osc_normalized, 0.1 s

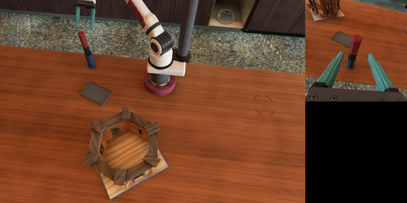R -141 -407 228, 81 -2 -59, 4 -100 8, 62. Camera 707 46 936, -53 -6 -85, -12 99 0

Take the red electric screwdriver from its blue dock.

[-0.020, 0.014, -0.121, 0.026, -0.062, -0.028, -0.55]
